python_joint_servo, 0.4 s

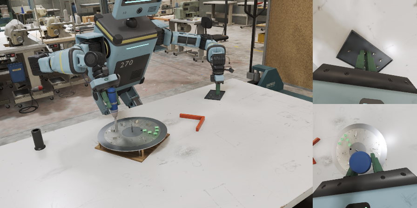R joints 120 81 -83 113 -104 71 -146, 533 -439 187, 50 0 -86, 0 -100 0, 34. L joints 105 53 -87 96 -100 82 90, 534 310 16, 1 0 -100, 72 -69 0, 6. Torso joints 358. Base. Camera 1489 -1026 645, -69 60 -39, 67 74 -6
right.servo_j([2.098, 1.415, -1.448, 1.972, -1.814, 1.236, -2.545])
right.gripper.move(0.034)
left.servo_j([1.840, 0.917, -1.515, 1.667, -1.749, 1.432, 1.573])
left.gripper.move(0.006)
torso.move(0.358)
base.move(0.000, 0.000, 0.000)

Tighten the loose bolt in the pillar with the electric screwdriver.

right.servo_j([2.105, 1.410, -1.440, 1.966, -1.804, 1.250, -2.550])
right.gripper.move(0.000)
left.servo_j([1.846, 0.926, -1.509, 1.664, -1.742, 1.439, 1.559])
left.gripper.move(0.007)
